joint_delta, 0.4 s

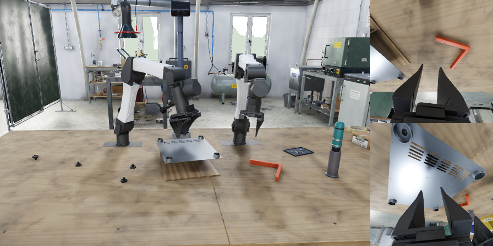R joints 49 17 82 64 90 0, 304 -12 131, 18 22 -96, -76 65 1, 42. L joints 4 -2 102 66 84 -18, 339 278 141, 24 -12 -96, 38 92 -2, 38. Camera 1451 -45 502, -96 4 -27, 4 100 0

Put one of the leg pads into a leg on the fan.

R358437570494498484500 L500500500500500500499
